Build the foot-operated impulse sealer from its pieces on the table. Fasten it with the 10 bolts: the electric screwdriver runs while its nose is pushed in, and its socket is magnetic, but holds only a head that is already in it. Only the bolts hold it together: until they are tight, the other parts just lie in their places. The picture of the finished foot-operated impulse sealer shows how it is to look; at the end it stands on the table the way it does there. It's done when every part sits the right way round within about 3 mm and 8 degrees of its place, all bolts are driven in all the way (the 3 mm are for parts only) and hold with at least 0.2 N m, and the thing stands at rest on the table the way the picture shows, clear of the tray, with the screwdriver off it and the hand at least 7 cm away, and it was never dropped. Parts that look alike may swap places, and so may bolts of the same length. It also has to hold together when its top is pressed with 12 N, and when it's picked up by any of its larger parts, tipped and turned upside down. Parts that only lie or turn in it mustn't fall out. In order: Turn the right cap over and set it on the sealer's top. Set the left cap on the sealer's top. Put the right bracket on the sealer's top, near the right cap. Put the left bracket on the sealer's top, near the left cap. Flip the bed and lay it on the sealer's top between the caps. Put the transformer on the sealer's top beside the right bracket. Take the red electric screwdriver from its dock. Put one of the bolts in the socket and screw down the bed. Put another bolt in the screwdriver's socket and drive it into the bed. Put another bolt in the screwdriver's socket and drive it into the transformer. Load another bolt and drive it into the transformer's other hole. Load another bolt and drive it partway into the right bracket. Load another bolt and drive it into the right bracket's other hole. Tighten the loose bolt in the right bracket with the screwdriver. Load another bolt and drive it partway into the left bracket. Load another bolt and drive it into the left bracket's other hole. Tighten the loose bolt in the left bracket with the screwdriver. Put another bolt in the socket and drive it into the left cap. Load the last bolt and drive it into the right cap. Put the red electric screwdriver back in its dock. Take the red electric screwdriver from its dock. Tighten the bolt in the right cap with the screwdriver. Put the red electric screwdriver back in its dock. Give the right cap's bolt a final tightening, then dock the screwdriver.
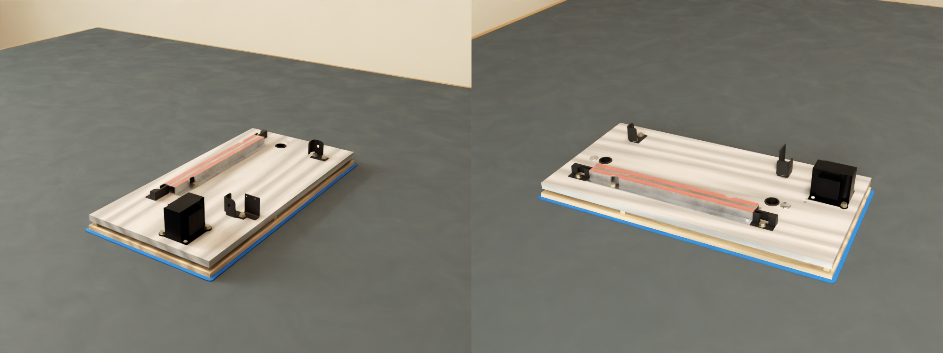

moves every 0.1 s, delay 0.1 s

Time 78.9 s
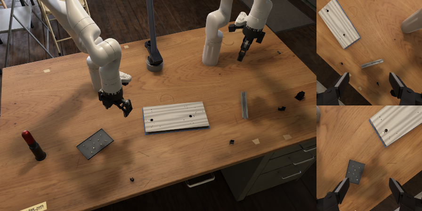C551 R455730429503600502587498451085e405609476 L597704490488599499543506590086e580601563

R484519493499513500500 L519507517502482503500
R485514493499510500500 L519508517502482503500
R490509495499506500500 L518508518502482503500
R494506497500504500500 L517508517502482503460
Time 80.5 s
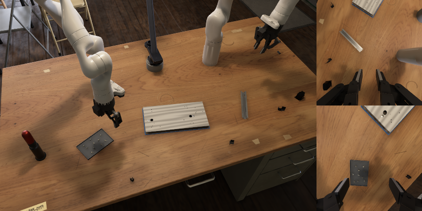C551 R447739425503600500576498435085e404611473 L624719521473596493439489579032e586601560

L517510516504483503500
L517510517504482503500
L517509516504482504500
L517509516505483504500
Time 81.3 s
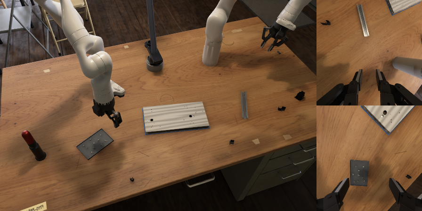C551 R447739425503600500576498435085e404611473 L637727534466594490411472536032e601604553

L517511517505483504500
L517511517506483504500
L517510516506483504500
L516510515506483505500
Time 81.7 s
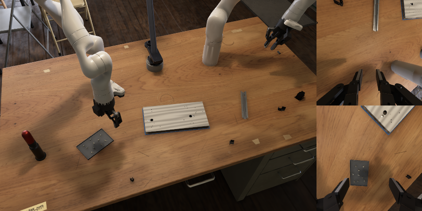C551 R447739425503600500576498435085e404611473 L644731541464592488407465509032e611607550

L517510516506483504500
L517511517506483504500
L516511518506483504500
L515512516506483505500
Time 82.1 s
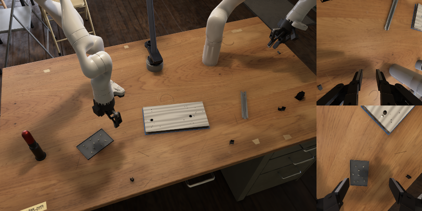C551 R447739425503600500576498435085e404611473 L651735547461591487411459482032e621612548

L516511517506483505500
L517512517507484505500
L516511517507484504500
L515512516507484505500
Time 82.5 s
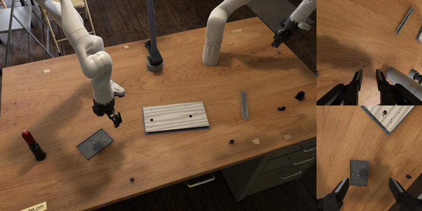C551 R447739425503600500576498435085e404611473 L657739553458590486421456456032e633618547

L515511516507483505500
L516512515507483505500
L516511516507484504500
L516512516508484505500
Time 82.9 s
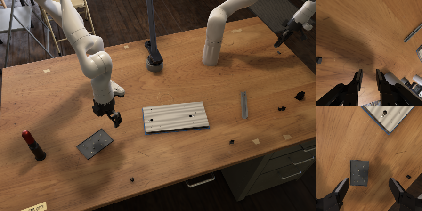C551 R447739425503600500576498435085e404611473 L664744559455588484438457434032e643626546

L516512516508484505500
L516512516507484505500
L517511518508484505500
L517512517508484505500
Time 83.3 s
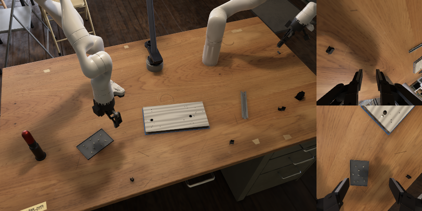C551 R447739425503600500576498435085e404611473 L671748565453587483460462417032e654635547

L516513515508485505500
L516513516508484505500
L517513514508484505500
L516514516509484505500
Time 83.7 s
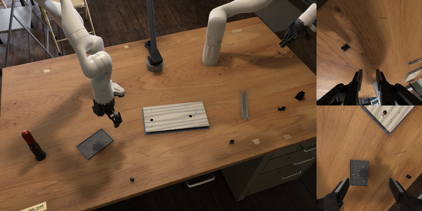C551 R447739425503600500576498435085e404611473 L679753571450585483484471406032e663646550

L515515515509485506500
L515515516509485506500
L513515515508485505500
L512515513508485505500
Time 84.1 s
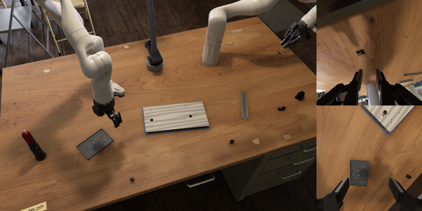C551 R447739425503600500576498435085e404611473 L686760577447583482508484402032e671658554

L509515512508487505500
L507515509507489504500
L505511506505492502500
L502507504503495502500
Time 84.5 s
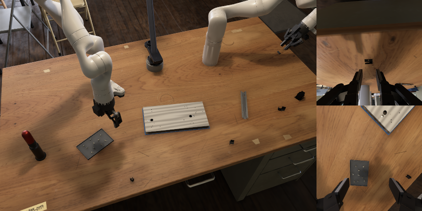C551 R447739425503600500576498435085e404611473 L690766581445582482527496404032e677669559

L501503502502497501500
L500502500501499500500
L500500500
hold
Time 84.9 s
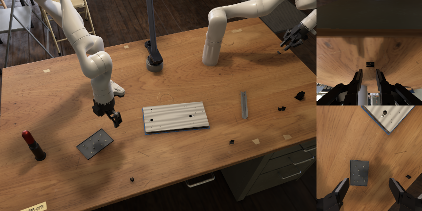C551 R447739425503600500576498435085e404611473 L690767581445581482530499405032e678672560

hold
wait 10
L500501499
L499502499e500501495
L497505498500501499500
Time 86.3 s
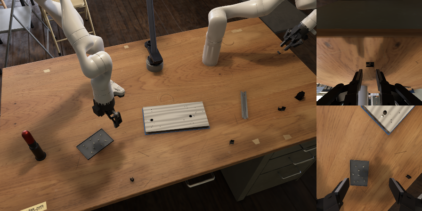C551 R447739425503600500576498435085e404611473 L690767581445582482530499405032e677672560

L495507497
L494508497
L494508497
L494508497
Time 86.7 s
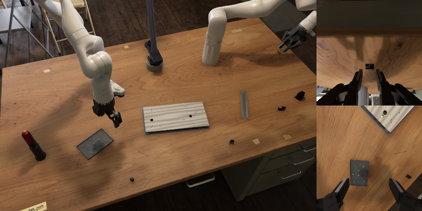C551 R447739425503600500576498435085e404611473 L689770580446582482529499404032e677672557

L496507498
L497504499
L499502500
L500501500500500499500
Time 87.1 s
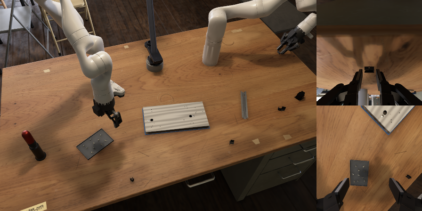C551 R447739425503600500576498435085e404611473 L686773580445582482529499404032e677672556

hold
hold
hold
hold
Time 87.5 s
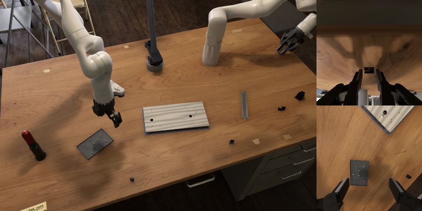C551 R447739425503600500576498435085e404611473 L687773580446582482529498404032e677671555

L500500500500500500487
hold
hold
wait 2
L500500500500500500495
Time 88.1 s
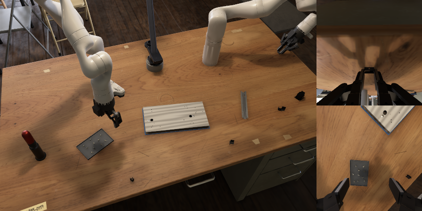C551 R447739425503600500576498435085e404611473 L687773580446582482529498404022e677671555

hold
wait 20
L500498500
L499496500500501500500
L497491497500503499500
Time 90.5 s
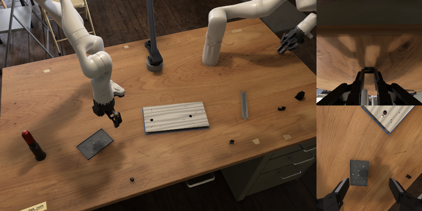C551 R447739425503600500576498435085e404611473 L686773580446582482529498404022e677671555

L493485494500505499500
L486480489500508498500
L478478485500512496500
L471480479500516495500e471459459
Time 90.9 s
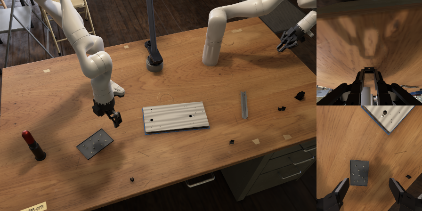C551 R447739425503600500576498435085e404611473 L682766577447584487520497402022e674664551

L466481475500518495500
L462484473500519495500
L460486472499519495500
L459489471499518496500
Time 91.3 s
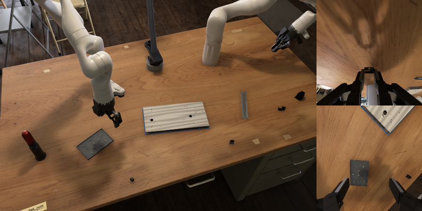C551 R447739425503600500576498435085e404611473 L666759567452588499494495400022e659645534

L459491470498518496500
L458493470498519495500e449467477
L458494470498519495500
L459495470498518495500
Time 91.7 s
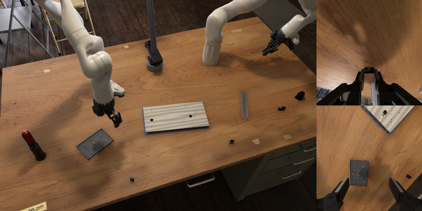C551 R447739425503600500576498435085e404611473 L648756556459591508467493406022e638630524

L460495470497518496500
L459496470497519496500
L459496470497519496500
L460497471497518496500
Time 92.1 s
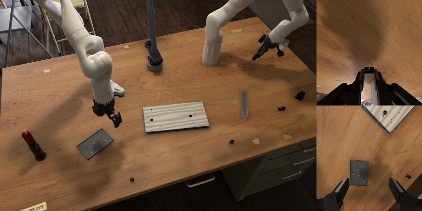C551 R447739425503600500576498435085e404611473 L630754544468594514442492419022e616618522

L460497473496518497500
L460498472495518497500
L460498471495518497500
L459498471495518497500
